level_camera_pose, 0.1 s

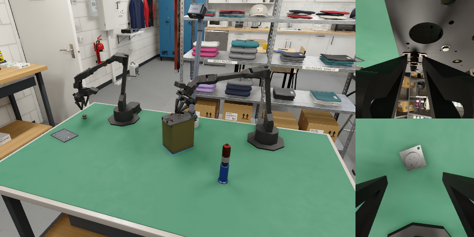R -644 656 1467, -1 100 1, 4 -1 100, 62. L -2 543 1160, -57 73 -37, 55 0 -84, 17. Camera 1507, 0 45 89, 100 0 0
R339664617499600501504499600062 L499636540443573463555500416017

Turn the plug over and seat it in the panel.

R339664617499600501504499600045
